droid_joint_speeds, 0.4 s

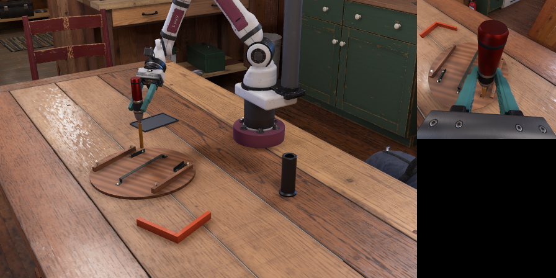R joints 44 30 126 62 68 11, 386 -91 920, 65 53 -54, 63 -78 -1, 30. Camera 964 1347 1509, -45 -79 -41, -86 50 -2

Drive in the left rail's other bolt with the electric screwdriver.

[0.00, 0.01, 0.00, 0.01, 0.00, -0.02, 1.00]
